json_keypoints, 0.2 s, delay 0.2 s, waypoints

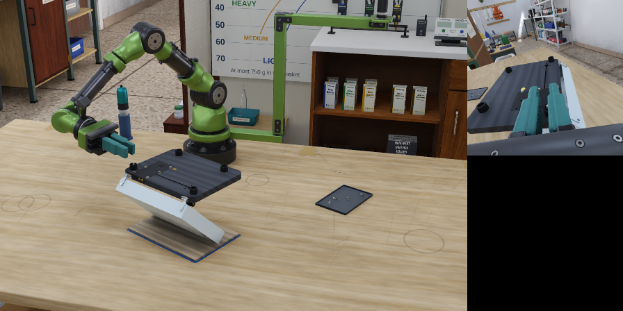R 477 -62 217, 34 93 -16, 94 -35 -2, 14. Camera 1824 575 840, -88 -24 -40, -26 97 -1
{"arm": {"points": [436.2, -173.5, 236.0, 461.4, -56.4, 217.3, 493.3, -68.3, 216.5]}}

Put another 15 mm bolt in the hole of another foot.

{"arm": {"points": [428.1, -160.3, 252.2, 454.5, -44.0, 232.1, 482.8, -54.3, 231.6]}}
